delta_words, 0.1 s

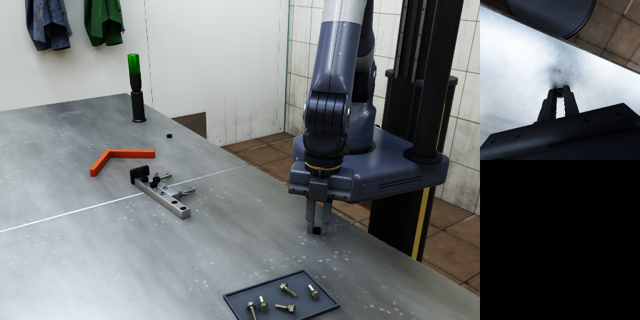R 147 445 723, -1 100 0, 95 1 -30, 16. Base. Camera 1218, 0 39 92, 100 0 0

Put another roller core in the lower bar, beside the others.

R up 2 tipaway 0 close 16
